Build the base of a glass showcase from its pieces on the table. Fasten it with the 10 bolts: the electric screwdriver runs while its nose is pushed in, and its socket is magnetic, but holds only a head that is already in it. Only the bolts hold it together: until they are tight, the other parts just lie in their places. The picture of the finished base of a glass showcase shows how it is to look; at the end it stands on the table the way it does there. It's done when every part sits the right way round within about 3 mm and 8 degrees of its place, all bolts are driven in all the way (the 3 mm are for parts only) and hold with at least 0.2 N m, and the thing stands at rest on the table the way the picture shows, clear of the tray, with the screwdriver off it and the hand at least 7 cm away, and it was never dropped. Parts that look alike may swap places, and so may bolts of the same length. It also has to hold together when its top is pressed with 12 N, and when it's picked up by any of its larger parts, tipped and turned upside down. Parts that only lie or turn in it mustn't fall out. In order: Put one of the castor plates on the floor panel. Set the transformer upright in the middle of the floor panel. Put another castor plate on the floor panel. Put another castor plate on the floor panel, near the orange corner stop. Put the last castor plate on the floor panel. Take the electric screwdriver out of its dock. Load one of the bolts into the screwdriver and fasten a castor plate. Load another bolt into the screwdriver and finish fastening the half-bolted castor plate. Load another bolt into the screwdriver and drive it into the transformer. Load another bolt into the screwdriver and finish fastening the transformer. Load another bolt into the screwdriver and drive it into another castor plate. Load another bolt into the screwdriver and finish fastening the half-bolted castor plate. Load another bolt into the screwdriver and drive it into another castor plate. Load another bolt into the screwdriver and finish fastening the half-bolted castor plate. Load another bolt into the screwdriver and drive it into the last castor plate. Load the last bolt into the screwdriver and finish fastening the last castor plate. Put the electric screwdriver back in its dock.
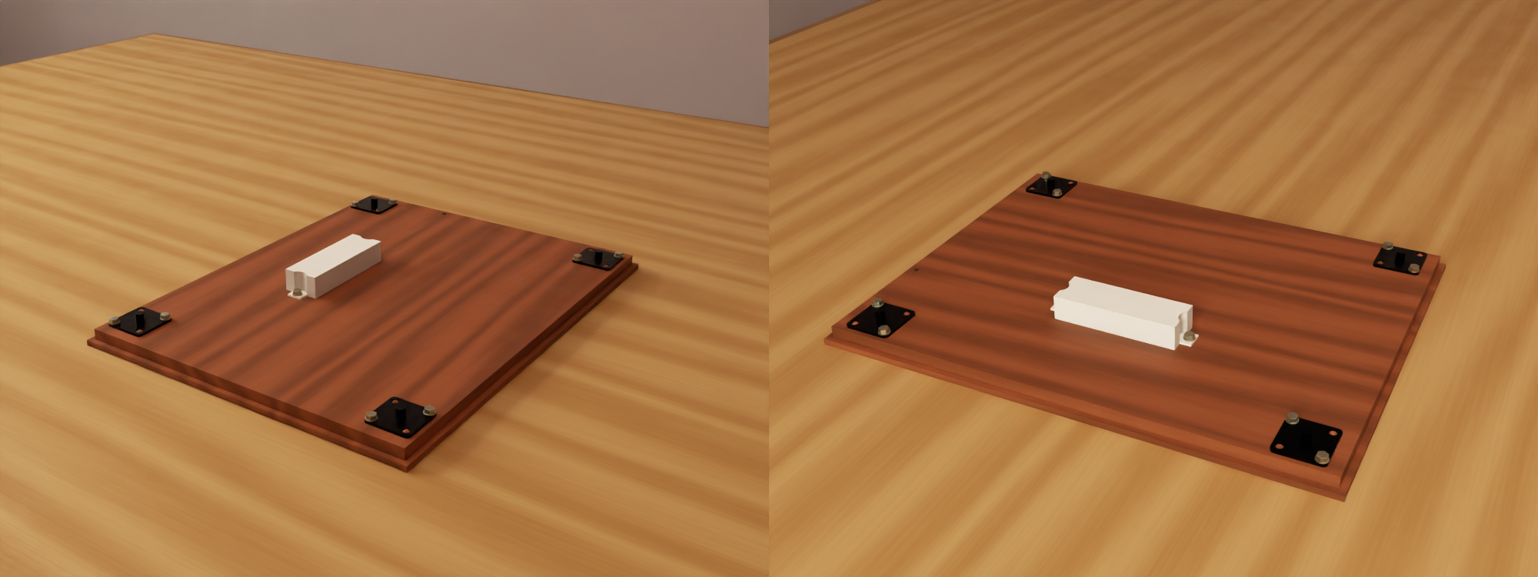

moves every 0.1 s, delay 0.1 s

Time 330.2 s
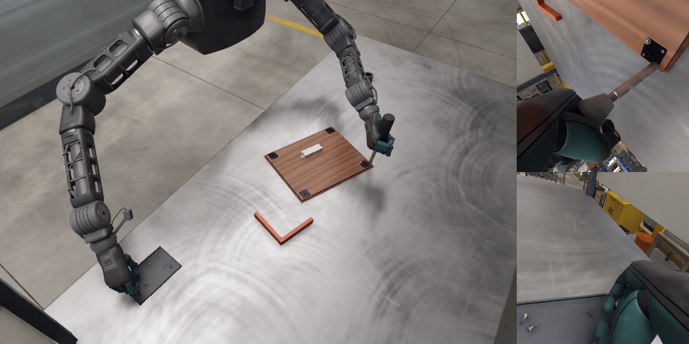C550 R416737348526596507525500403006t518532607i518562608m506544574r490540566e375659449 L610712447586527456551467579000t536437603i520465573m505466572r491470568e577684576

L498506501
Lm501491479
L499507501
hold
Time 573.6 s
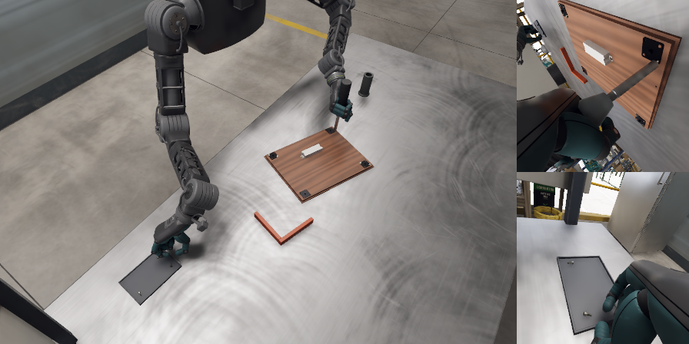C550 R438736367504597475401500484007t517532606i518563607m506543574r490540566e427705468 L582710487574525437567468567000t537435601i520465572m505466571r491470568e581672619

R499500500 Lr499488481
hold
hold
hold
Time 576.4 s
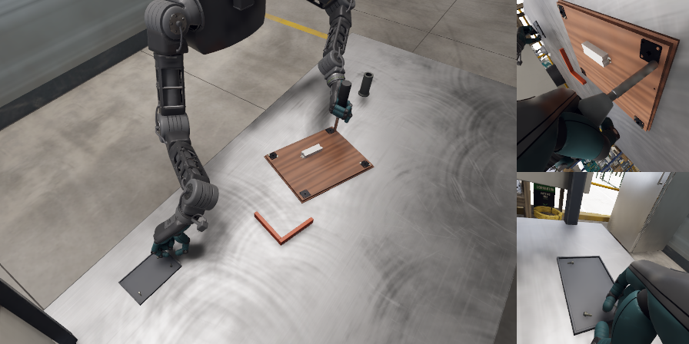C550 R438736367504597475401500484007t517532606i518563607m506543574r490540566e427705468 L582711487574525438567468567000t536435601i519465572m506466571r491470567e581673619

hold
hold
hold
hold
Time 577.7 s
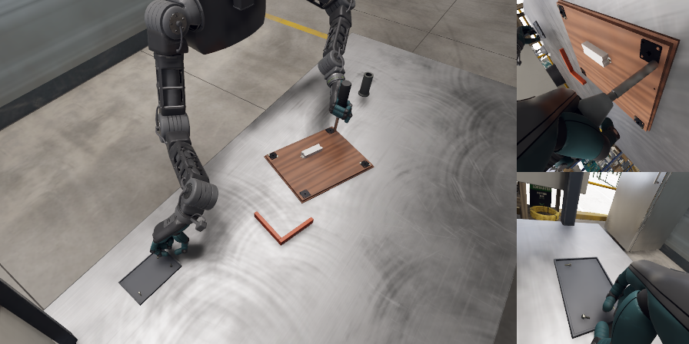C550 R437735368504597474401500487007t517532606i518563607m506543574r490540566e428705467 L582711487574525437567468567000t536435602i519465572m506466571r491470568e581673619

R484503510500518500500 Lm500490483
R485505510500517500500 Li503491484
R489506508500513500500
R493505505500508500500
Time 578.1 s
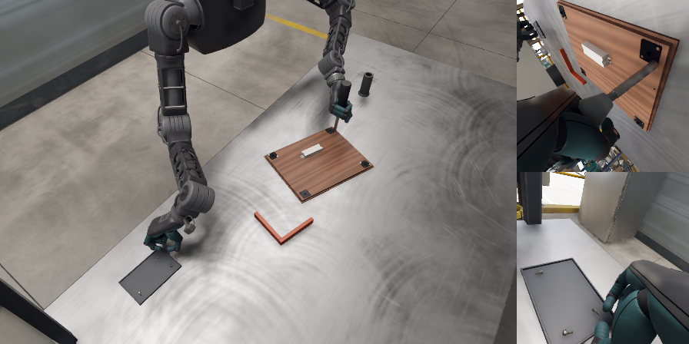C550 R431736371498597474401501511007t517532606i518563607m506543574r490540566e430705467 L582711487574525437567468567000t536435602i519465572m505466571r491470568e581673619

hold
Lt498494497
hold
hold
hold
hold
Lt497493496
Li502491484
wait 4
Lt497493495
Lm501490482
hold
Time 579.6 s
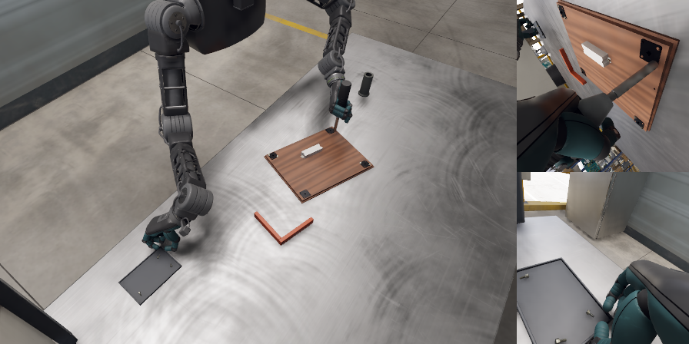C550 R429737372496597474402501518007t517532606i518563607m506543574r490540566e431705467 L582711487574525437567468567000t537435602i520465572m505466571r491470568e581673619

hold
hold
hold
Lt497494497
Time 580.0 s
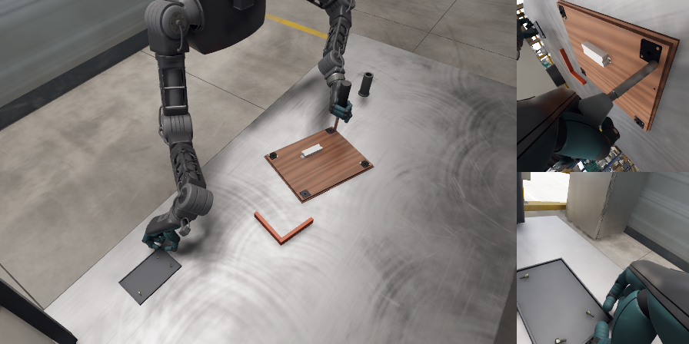C550 R429737372496597474402501518007t517532606i518563607m506543574r490540566e431705467 L582711487574525437568468567000t537434601i520465572m506466571r491470568e581673619

hold
hold
hold
hold
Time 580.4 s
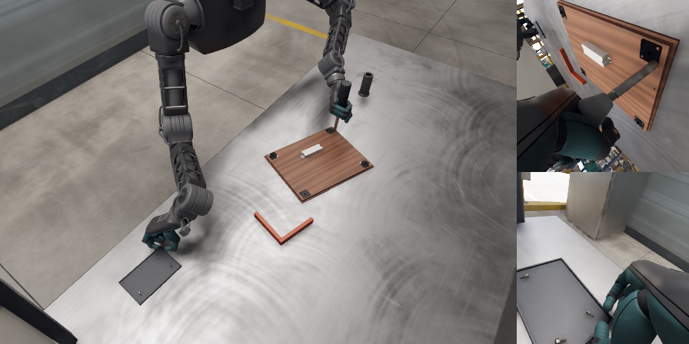C550 R429737372496597474402501518007t517532606i518563607m506543574r490540566e431705467 L582711487574525437568468567000t537435602i520465572m506466571r491470568e581673619

hold
hold
hold
hold
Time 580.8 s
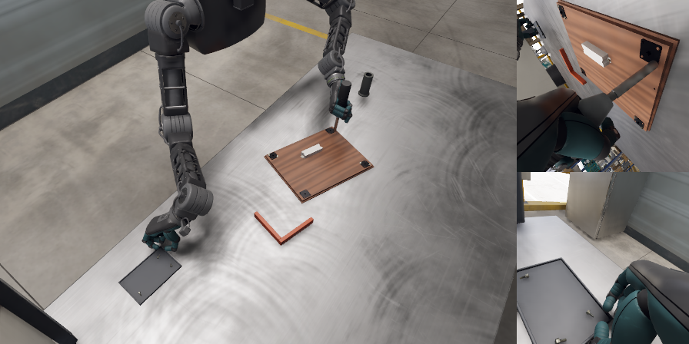C550 R429737372496597474402501518007t517532606i518563607m506543574r490540566e431705467 L582711487574525437568468567000t537435602i520465572m506466571r491470568e581673619

hold
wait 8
R499499500
R499497500500499500500
R499494500500497500500
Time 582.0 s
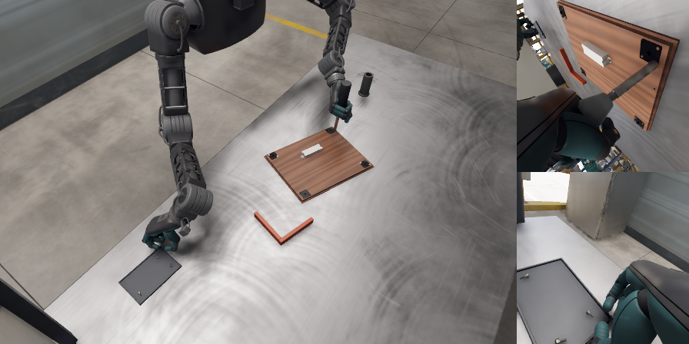C550 R429737372496597474402501518007t517532606i518563607m506543574r490540566e431705467 L582711487574525437568468567000t537435602i520465572m506466571r491470568e581673619

R499493500501493500500
R498493499501488500500
R497494498501482500500
R496497499501477500500 Lr499488480
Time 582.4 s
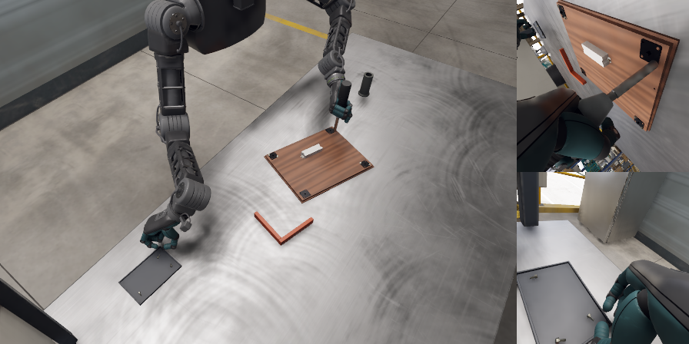C550 R429734372500597475400501504007t517532606i518563607m506543574r490540566e428705468 L582711487574525437568468567000t537435602i520465572m506466571r491470568e581673619

R496500498501473501500e470502513
R496502498502471501500 Lt497494497i501491484
R496502498502470500500
R495502498501471500500
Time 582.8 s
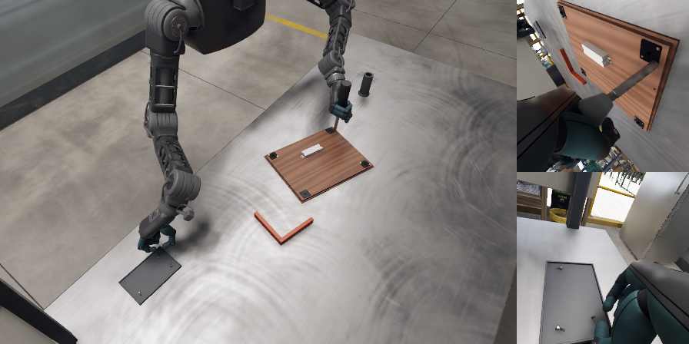C550 R428734371508597479406500465007t517532606i518563607m506543574r490540566e417706473 L582711487574525437568468567000t537435602i519465572m506466571r491470567e581673619

R495503497501471501500
R496503496501471501500e468492509 Li502491484
R497502497501470500500 Lm500490483
R497502497501470500500
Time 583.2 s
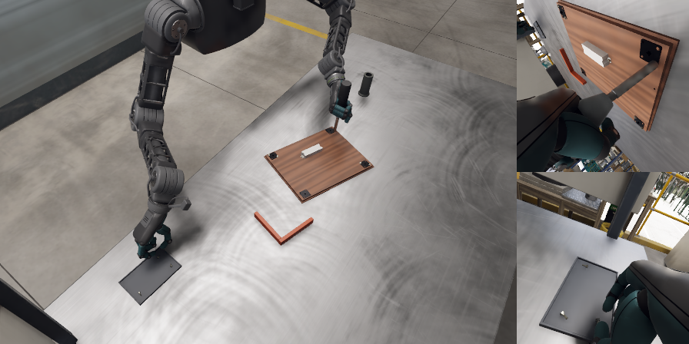C550 R427735370515598486430500429007t517532606i518563607m506543574r490540566e404704478 L582711487574525437568468567000t537435602i519465572m506466571r491470567e581673619

R497503497501471501500
R497503496500472501500
R497504497500473501500e473483498
R497505498500476501500
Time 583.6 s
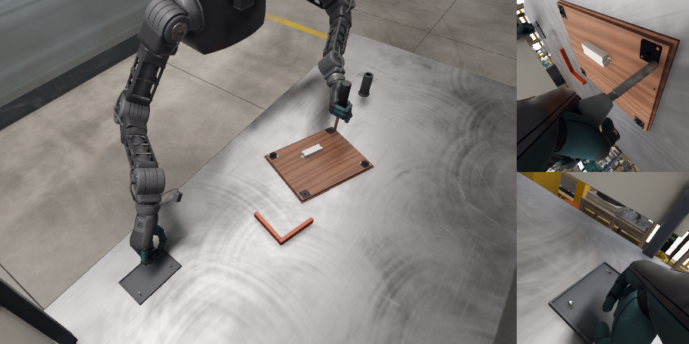C550 R426736369518598494465500406007t517532606i518563607m506543574r490540566e392699479 L582711487574525437568468567000t537435602i519465572m505466571r491470567e581673619

R497506498500482501500
R498508498500488500500
R499509498500493500500
R499509498 Lt497494496
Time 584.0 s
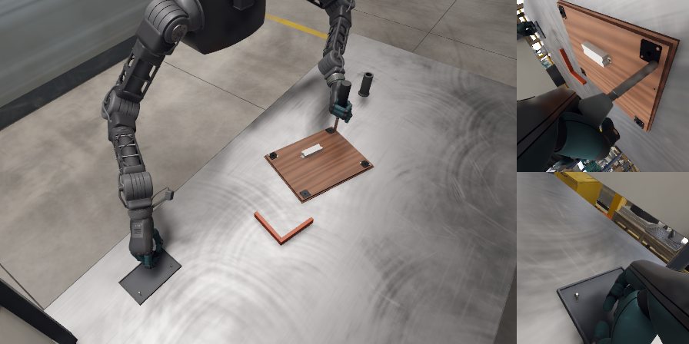C550 R426739368517598498489500401007t517532606i518563607m506543574r490540566e385693477 L582711487574525437568468567000t537435602i519465572m505466571r491470567e581673619

R499506497 Lm501490483r499488481
R499504495 Li503491484
R498502493
R498501492
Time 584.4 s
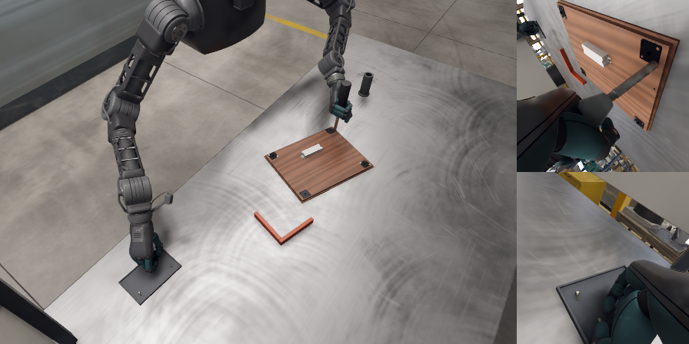C550 R425742366517598498490500401007t517532606i518563607m506543574r490540566e385693476 L582711487574525437567468567000t536435602i520465572m505466571r491470568e581673619

R498500492
R499499493
R499497493
R499496494
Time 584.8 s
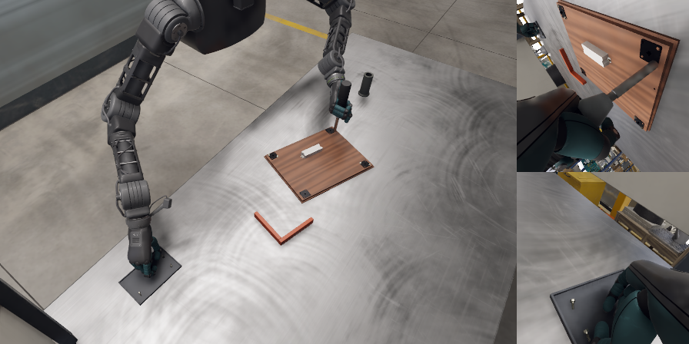C550 R425741362517598498490500401007t517532606i518563607m506543574r490540566e386692473 L582711487574525437567468567000t537435602i520465572m505466571r491470568e581673619

R499495496
R499494498
R499495500
R499496500 Lr500488481
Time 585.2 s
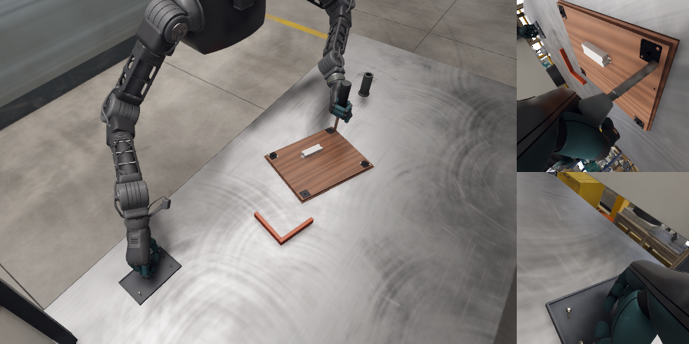C550 R425739361517598498490500401007t517532606i518563607m506543574r490540566e387692471 L582711487574525437568468567000t537435602i520465572m505466571r491470568e581673619

hold
hold
Lt498494497i502491484
hold
hold
hold
Lm501490482
hold
hold
R499500501
hold
hold
Lr499488481
hold
hold
hold
Lt497493496
hold
Lm500490482
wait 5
